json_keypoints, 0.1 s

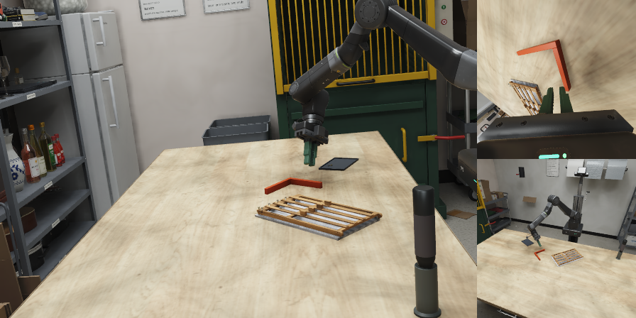R 597 -264 840, 16 53 -84, -69 -55 -48, 11. Base. Camera 612 1558 1312, 11 -97 -24, -99 -9 -11
{"arm": {"points": [577.9, -327.4, 940.3, 607.6, -255.7, 847.5, 586.2, -272.9, 832.6]}, "base": [0.0, 0.0, 0.000]}

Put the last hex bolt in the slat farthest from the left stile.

{"arm": {"points": [561.6, -350.6, 944.2, 593.2, -286.0, 846.8, 574.5, -306.5, 832.2]}, "base": [0.0, 0.3, 0.000]}
